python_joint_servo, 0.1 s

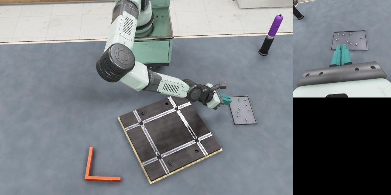R joints 15 87 54 114 48 -2 29, 309 348 62, -15 80 -57, 98 19 0, 6. Camera 1001 -31 1071, -58 3 -81, 5 100 0
arm.servo_j([0.270, 1.520, 0.946, 1.990, 0.841, -0.029, 0.508])
arm.gripper.move(0.006)

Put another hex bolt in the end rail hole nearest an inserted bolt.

arm.servo_j([0.327, 1.402, 0.919, 2.089, 0.875, -0.101, 0.545])
arm.gripper.move(0.007)
